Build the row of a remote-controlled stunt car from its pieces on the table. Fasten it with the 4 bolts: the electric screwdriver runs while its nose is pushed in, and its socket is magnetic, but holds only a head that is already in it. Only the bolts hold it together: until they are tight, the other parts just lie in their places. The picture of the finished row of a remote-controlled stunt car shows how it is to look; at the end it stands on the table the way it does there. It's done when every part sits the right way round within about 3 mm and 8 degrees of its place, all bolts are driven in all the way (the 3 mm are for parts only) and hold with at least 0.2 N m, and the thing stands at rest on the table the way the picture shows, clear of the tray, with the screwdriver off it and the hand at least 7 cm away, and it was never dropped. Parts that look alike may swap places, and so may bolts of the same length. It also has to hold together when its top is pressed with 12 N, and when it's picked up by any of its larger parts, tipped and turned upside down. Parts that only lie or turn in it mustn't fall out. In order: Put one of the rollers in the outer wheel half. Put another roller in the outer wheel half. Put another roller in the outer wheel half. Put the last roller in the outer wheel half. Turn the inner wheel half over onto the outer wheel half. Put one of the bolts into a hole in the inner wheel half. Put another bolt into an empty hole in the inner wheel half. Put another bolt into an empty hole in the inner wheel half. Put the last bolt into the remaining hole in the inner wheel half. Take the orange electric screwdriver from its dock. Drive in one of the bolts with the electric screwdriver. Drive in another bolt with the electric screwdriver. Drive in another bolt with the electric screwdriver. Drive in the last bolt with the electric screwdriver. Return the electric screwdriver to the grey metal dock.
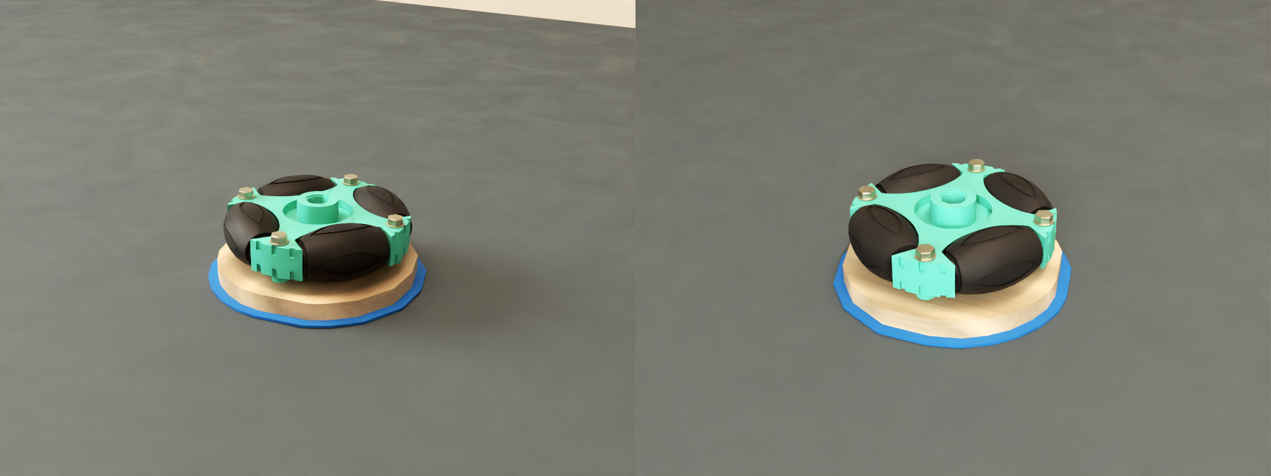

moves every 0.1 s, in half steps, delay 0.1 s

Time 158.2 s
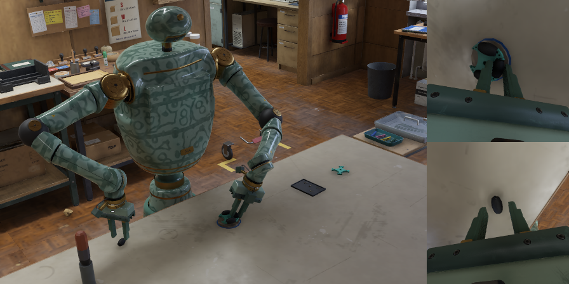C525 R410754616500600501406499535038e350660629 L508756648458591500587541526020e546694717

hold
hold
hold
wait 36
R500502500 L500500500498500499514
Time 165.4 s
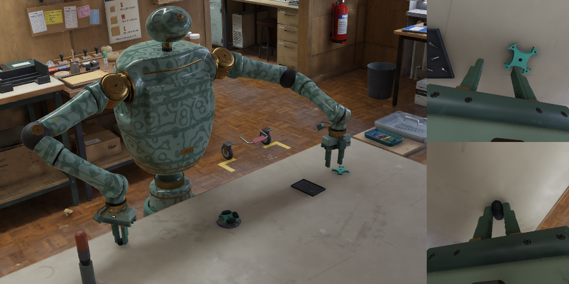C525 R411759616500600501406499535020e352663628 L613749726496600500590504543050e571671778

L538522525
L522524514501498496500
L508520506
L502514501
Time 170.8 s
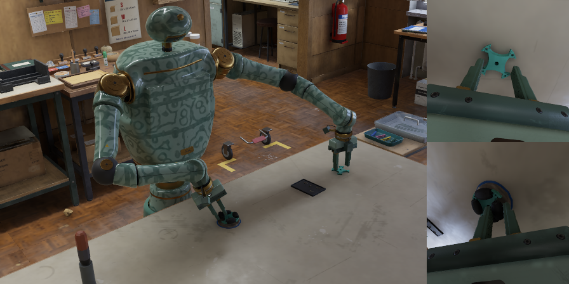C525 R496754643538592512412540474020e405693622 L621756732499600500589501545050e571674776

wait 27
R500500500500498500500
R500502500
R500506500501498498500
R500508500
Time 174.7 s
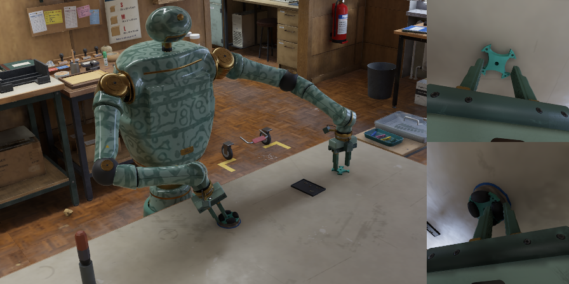C525 R496757643538592513413540473020e405694622 L621756732499600500589501545050e571674776

hold
hold
hold
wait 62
R500500500500500500514
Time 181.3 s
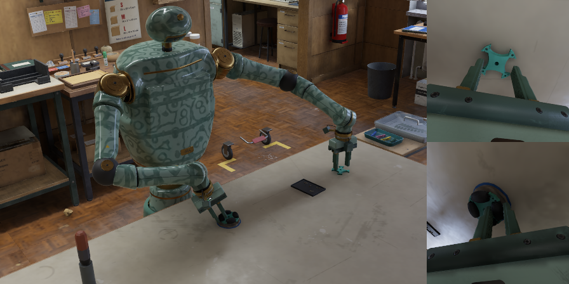C525 R496757643538592513413540473020e405694622 L621756732499600500589501545050e571674776

R500500500500500500507 L498504499
L497514501
L497518501500502500500
L496514499
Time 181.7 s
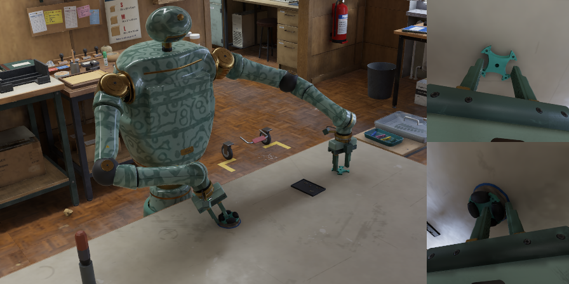C525 R496757643538592513412540473027e405694622 L620758732499600500590501545050e571674776

R499494502 L497510501
R497486501 L499506502
R496474499e492494497 L502504501
R491462499500500500540
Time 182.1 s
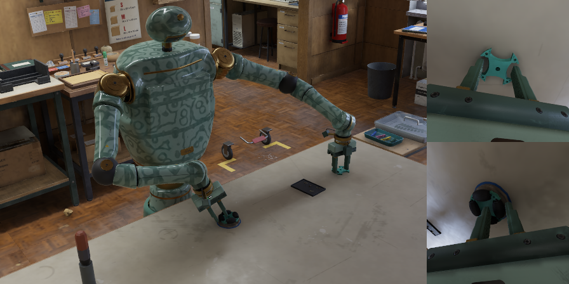C525 R496755643538592513412540473027e405693622 L620760732499600500590501544050e570676775

R484448499500500500540 L500502500
R473434497500500500535 L500502500500500500492
R466434497
R464444496 L500498500500500500489
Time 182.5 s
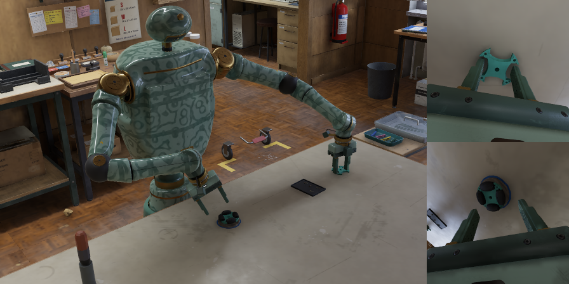C525 R492742643538592512413540473070e401688619 L620761732499600500590501544042e570676774

R471458497
R478472500
R489486502
hold
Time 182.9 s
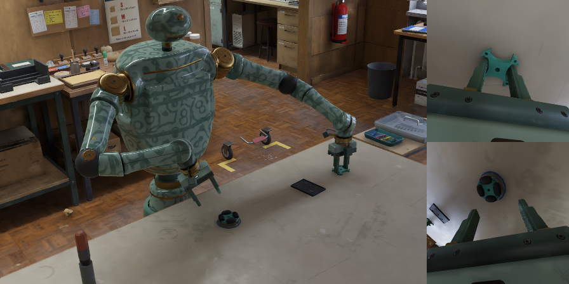C525 R486734642538592513413540473070e395683616 L620760732499600500590501544037e570676774

hold
L499500502500500500495
hold
hold
R500498500
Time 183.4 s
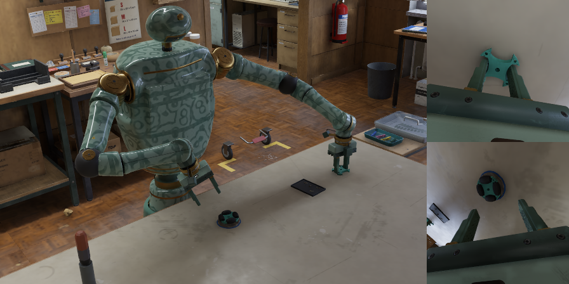C525 R486734642538592513413540473070e395683616 L620761732499600500590501544036e570676774

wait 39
R500498500503502499500 L498496499
R502496501508504496500 L498490499
R503494502516510491518 L496480499
R508492503523516487500 L489468495498502503500
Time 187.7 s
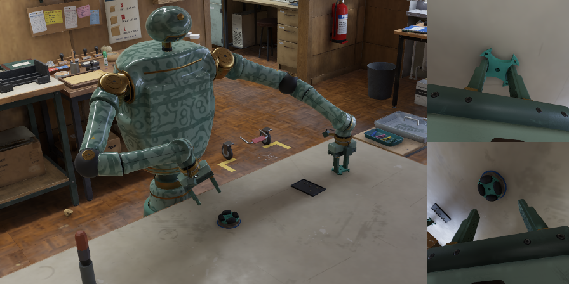C525 R486734642539591515413542475070e394683616 L620760732499600500590501544036e570676775

R509488504533520483500 L477462485494504508500
R509484504540524479500 L459462471488508514500
R510482507545526479500 L440466460483512518500
R510480507547524480500 L421472450480514523500
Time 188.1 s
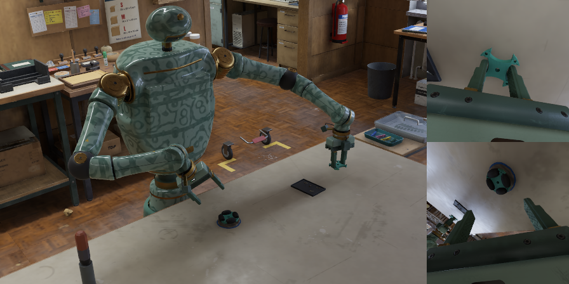C525 R488731643553580528417556500088e386687620 L615752728494600496591508541036e571672778

R511478505548520482500 L411476443478516526500
R511480505550518483500 L408480439475518527500
R511482505552516484500 L409480438473516526500
R510482507552514487500e494538534 L408474436473516526500
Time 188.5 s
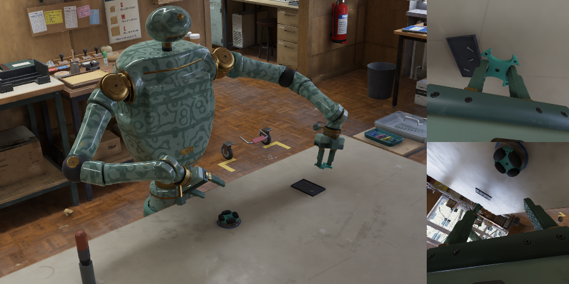C525 R490727644569558544427559535088e380692625 L597747716475595481592529526036e570671782

R508478506554512488500 L409470438472516524500
R508478503554508488500 L410474440470516523500
R509478504553506489500 L410474440470514523500
R511478505554502490500 L408476439470514523500
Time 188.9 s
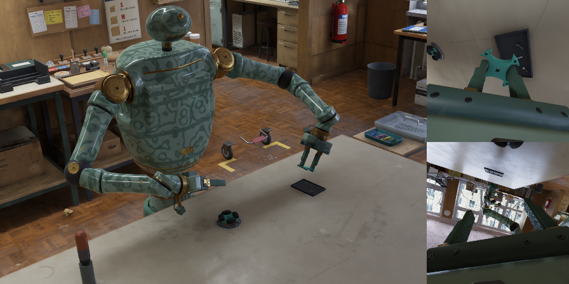C525 R492723645577530556437545563088e380700633 L577741703456584467587548507036e569673782

R512480508549500492500 L406476440468512522500
R516484513538500494500 L407476441468512519500e492526490
R519490518527500496500 L407472441468512519500
R524494518514500497500 L409468438467510521500
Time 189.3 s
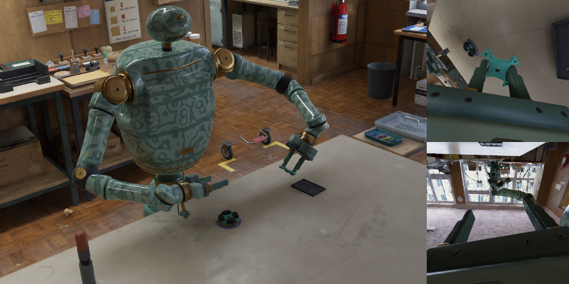C525 R495719646579504561440523576088e384706638 L557736690441567455578561487036e568679780

R524496518 L413468440467508521500
R519498515 L412470441466508518500
R509500508500500500500 L411470443465506517500
R502500504 L411472443466506518500
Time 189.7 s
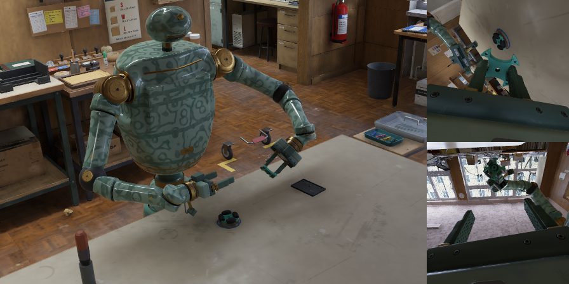C525 R501718650579499561440519578088e389709640 L535729675427541445566565462036e562692774

L412472441467506517500
L412470441466504516500
L418470446467502517500e452552461
L428474452470500516500
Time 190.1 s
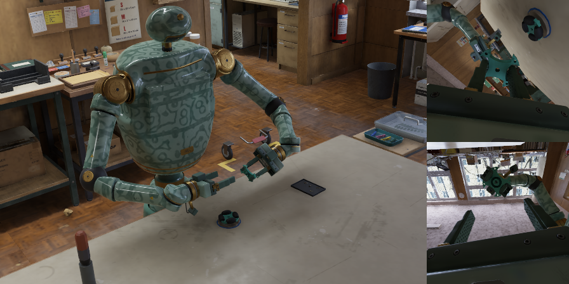C525 R501718650579499561440519578088e389709640 L517723663422520441557562445036e555702767

L446478462476500511500
L463484476486500507500
L478490486492500504500
L492496494496500502500
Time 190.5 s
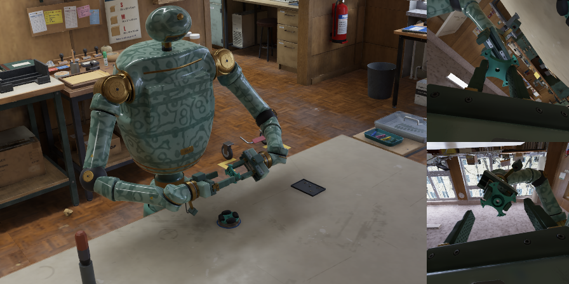C525 R501718650579499561440519578088e389709640 L505719655420502440551556435036e546710759

hold
hold
L499498502
hold
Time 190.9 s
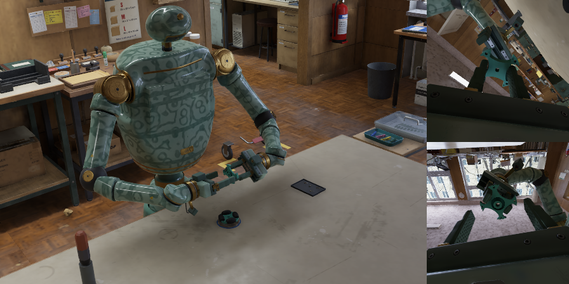C525 R501718650579499561440519578088e389709640 L504718654420500440550555434036e545710759

hold
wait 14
R503500502501496498500
R508500506502492497500
R513500509505490496500
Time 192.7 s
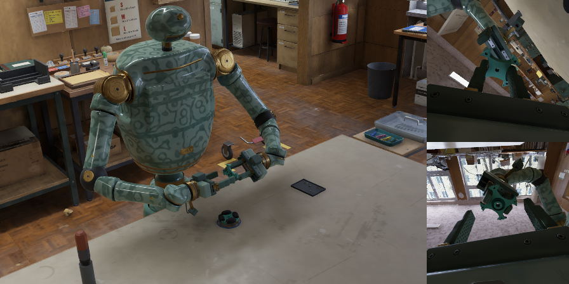C525 R501718650578499562439519577088e390709640 L504718654420500440550555434036e545710759

R517498514505488496500
R516498515502490497500
R511498512
R504498508
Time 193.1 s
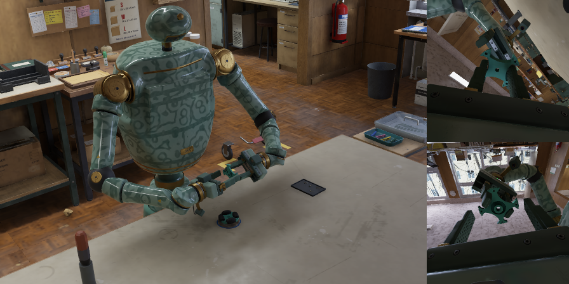C525 R504718653573495568434519572088e396710639 L504718654420500440550555434036e545710759

R504498505
hold
hold
hold
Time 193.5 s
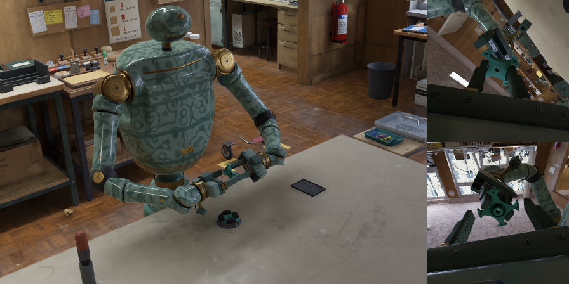C525 R505718654573495568433519572088e397710640 L504718654420500440550555434036e545710759

hold
R502500501501500498489
hold
hold
hold
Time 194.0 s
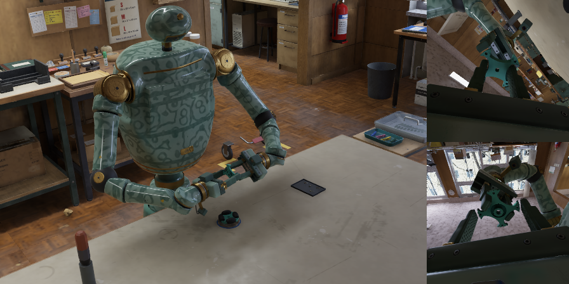C525 R506718654573494568434519572077e398710640 L504718654420500440550555434036e545710759

R499498502500500500490
hold
hold
hold
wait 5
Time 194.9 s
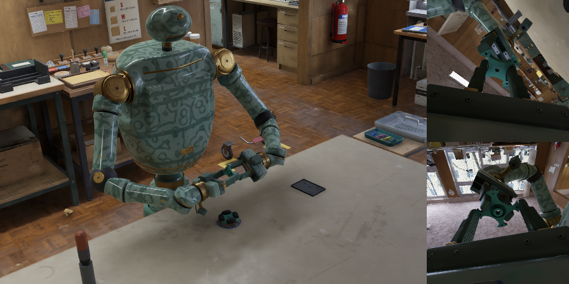C525 R506718654573494568434519572072e397710640 L504718654420500439550555434036e545710759

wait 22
L500500500500500500516
hold
hold
hold
hold
hold
L502498504
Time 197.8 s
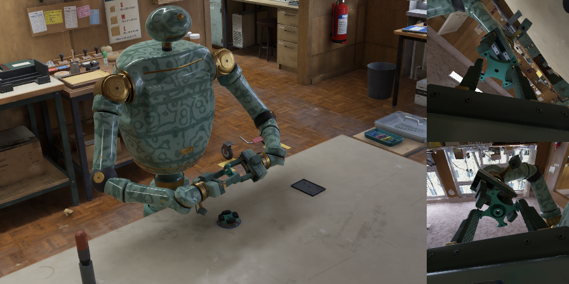C525 R506718654573494568434519572072e398710640 L504718654420500439550555434052e545710759

L509498508
R497500498 L521500516
R493500496 L533500527
R491500492499500502500 L544502534504500501500
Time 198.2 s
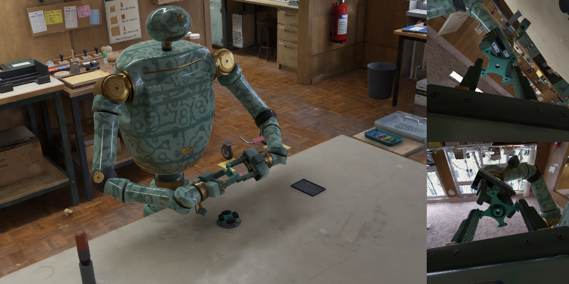C525 R505718654573494568434519572072e397710640 L507718656421500439550555434052e546710760

R488504489494500506500 L553506540513500499500
R486510488488500511500 L562512541527498496461
R489518488481498518500 L569522541544496495500e559440534
R496524492473498526500 L574532540558492495500
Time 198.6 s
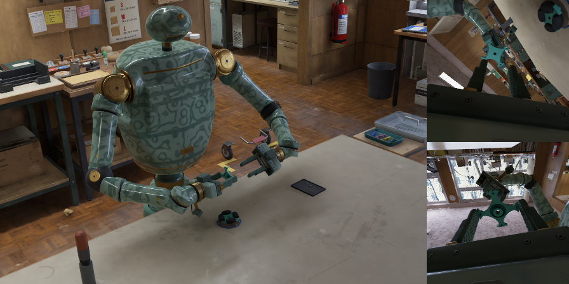C525 R502720651572506569432519570072e394707636 L522721666422514439553567447013e555700770

R502530497465498532500 L577536539569488493500
R502534497461498534500 L577538539573482491500
R501534496461498537500 L580538539572476490500
R501532496461498537500 L580538539568472488500
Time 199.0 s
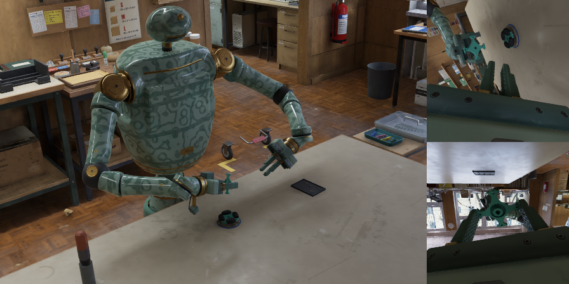C525 R503727650567538564426520565072e395701629 L537728674430546445560579489013e565688773

R500530493458498537500 L579538540567466487500
R500530493460498538500 L578536542566462484500
R499532494460498538500 L582536543563458482500
R498532492460496538500 L588536541558454478500
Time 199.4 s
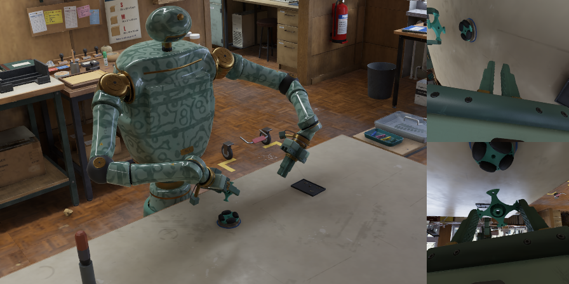C525 R503734649550572548420516558072e402691620 L555736683449577461563564544013e570676773

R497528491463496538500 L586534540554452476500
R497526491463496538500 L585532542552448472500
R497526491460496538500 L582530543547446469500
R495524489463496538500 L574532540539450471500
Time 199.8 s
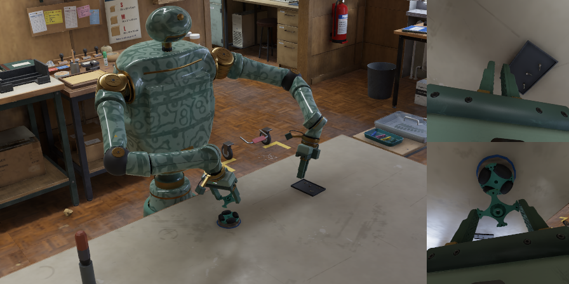C525 R503740647524594525415508552072e417682617 L574744692477596482546527585013e573671770

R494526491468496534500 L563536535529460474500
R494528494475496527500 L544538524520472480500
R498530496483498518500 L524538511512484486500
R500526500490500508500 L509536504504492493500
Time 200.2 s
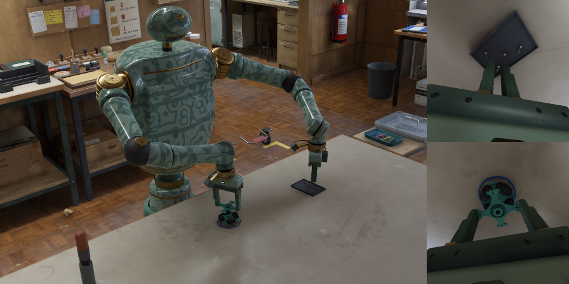C525 R502747645501600504412499548072e433676619 L587752698497600499523502597013e573672765

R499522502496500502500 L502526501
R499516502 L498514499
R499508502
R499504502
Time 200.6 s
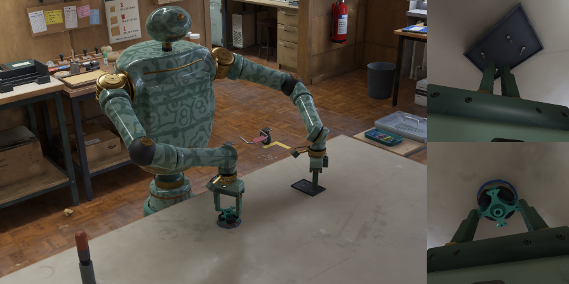C525 R502751645499600501413498548072e437677621 L587757698499600500521501598013e572675763

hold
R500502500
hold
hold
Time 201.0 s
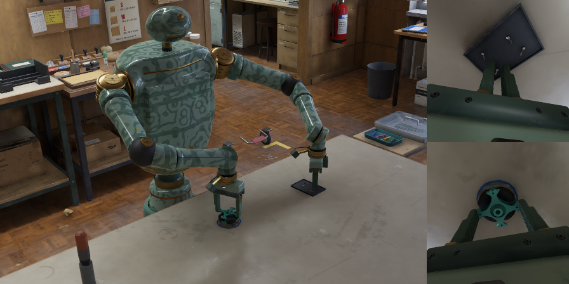C525 R502752645499600501413498548072e437678621 L587757698499600500521501598013e572675763

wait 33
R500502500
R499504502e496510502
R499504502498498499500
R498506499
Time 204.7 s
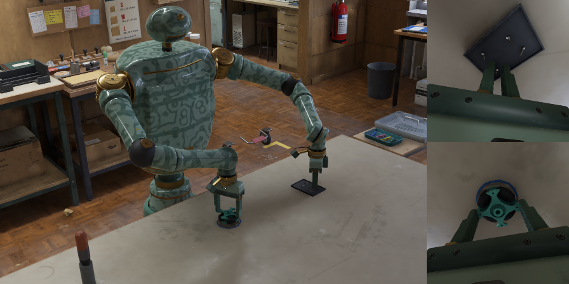C525 R502753645499600501412498548072e437679622 L587758698499600500521501598013e572675763

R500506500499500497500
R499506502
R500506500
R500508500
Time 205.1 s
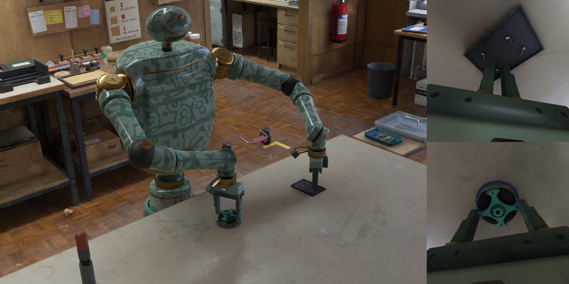C525 R502754645500600501412500548072e436680622 L587757698499600500521501598013e572675763

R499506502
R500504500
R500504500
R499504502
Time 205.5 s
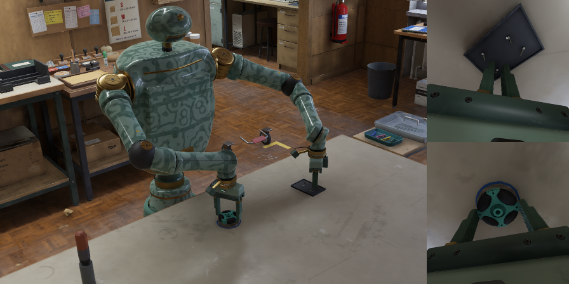C525 R502756645500600501412500548072e436680622 L587757698499600500521501598013e572675763

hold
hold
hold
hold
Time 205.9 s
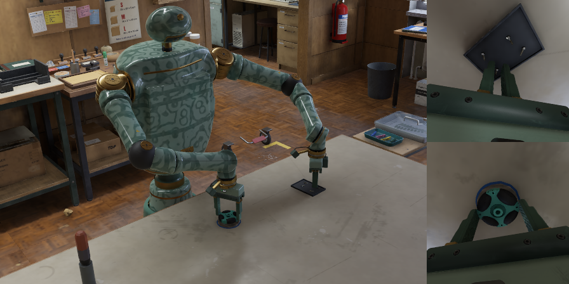C525 R502756645500600500412500548072e436680622 L587757698499600500521501598013e572675763

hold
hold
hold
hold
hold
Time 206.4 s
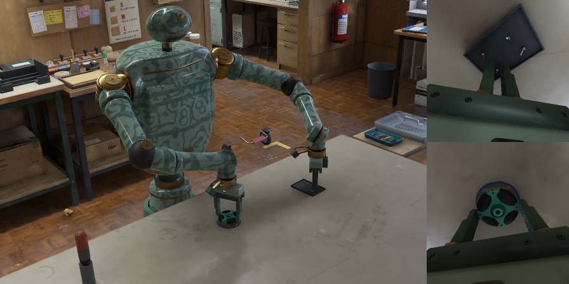C525 R502756645500600500412500548072e436680622 L587757698499600500521501598013e572675763

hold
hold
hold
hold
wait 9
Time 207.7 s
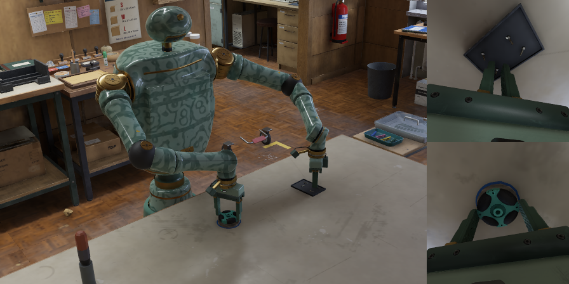C525 R502756645500600500412500548072e436680622 L587757698499600500521501598013e572675763

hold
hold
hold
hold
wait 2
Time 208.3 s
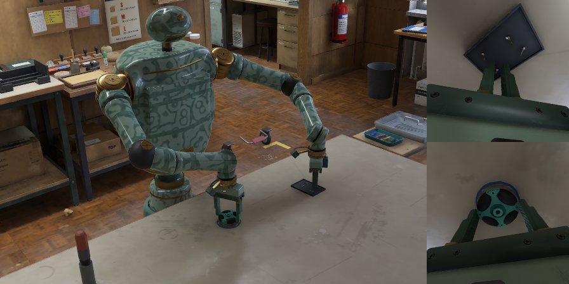C525 R502756645500600500412500548072e436680622 L587757698499600500521501598013e572675763

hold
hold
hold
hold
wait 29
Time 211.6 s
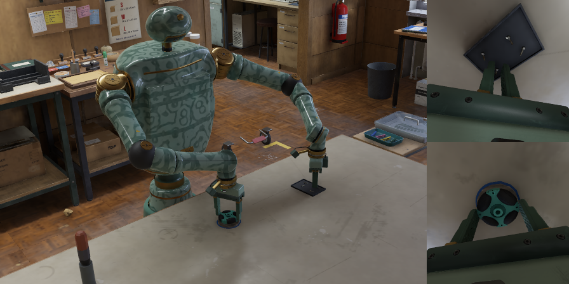C525 R502756645500600500412500548072e436680622 L587757698499600500521501598013e572675763

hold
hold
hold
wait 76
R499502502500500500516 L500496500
